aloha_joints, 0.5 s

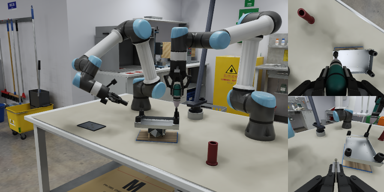R joints -8 20 102 66 58 20, 455 -208 157, -63 62 -47, 71 71 0, 2. L joints 23 -5 108 103 90 53, 421 124 259, 0 -1 -100, 50 -86 1, 35. Camera 1437 778 503, -74 -63 -22, -65 76 0
[0.395, -0.086, 1.883, 1.804, 1.570, 0.921, 0.41, -0.133, 0.350, 1.787, 1.157, 1.009, 0.344, 0.02]

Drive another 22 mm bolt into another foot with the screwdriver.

[0.397, -0.086, 1.870, 1.789, 1.569, 0.914, 0.30, -0.133, 0.350, 1.787, 1.157, 1.009, 0.344, 0.00]
